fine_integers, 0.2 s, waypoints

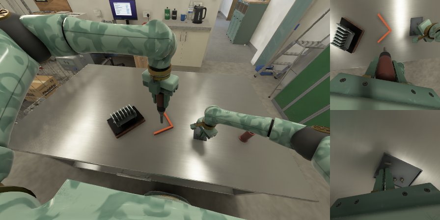R 482 -153 15, 0 0 -100, 81 58 0, 4. L 430 81 317, 0 0 -100, -34 -94 -1, 37. Base. Head 10 50. Camera 136 13 626, 63 11 -77, 17 -98 0
48170,-15325,1499,14338,27946,17,447,43013,8110,31683,-30884,5458,-32,3708,0,0,0,1736,8708

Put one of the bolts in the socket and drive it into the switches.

48116,-15344,1447,14342,27954,4,661,42974,8093,31735,-30883,5458,-35,2704,0,-2,0,1729,8708
